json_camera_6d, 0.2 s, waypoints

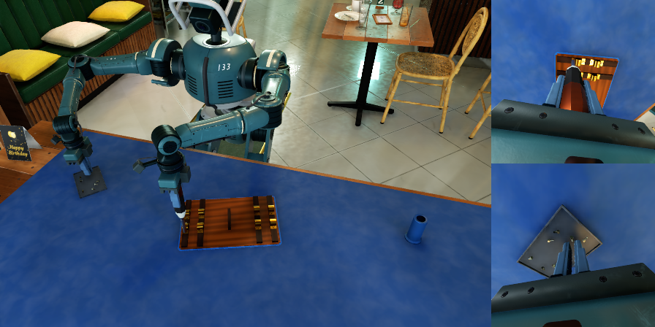R -592 27 1359, 10 77 64, 8 -64 76, 7. L -193 100 1035, 3 76 65, 9 -65 76, 30. Base. Camera 1663, -3 -76 -64
{"right": {"position": [-0.592, 0.027, 1.359], "rotation": [-0.992, 0.021, 0.127, 0.084, -0.642, 0.762], "gripper": 0.007}, "left": {"position": [-0.193, 0.100, 1.035], "rotation": [-0.996, -0.038, 0.087, 0.091, -0.645, 0.758], "gripper": 0.030}, "base": [0.000, 0.000, 0.000]}

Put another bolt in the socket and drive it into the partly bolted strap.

{"right": {"position": [-0.591, 0.028, 1.360], "rotation": [-0.992, 0.021, 0.127, 0.084, -0.642, 0.762], "gripper": 0.009}, "left": {"position": [-0.193, 0.099, 1.035], "rotation": [-0.996, -0.038, 0.087, 0.091, -0.645, 0.759], "gripper": 0.000}, "base": [0.000, 0.000, 0.000]}
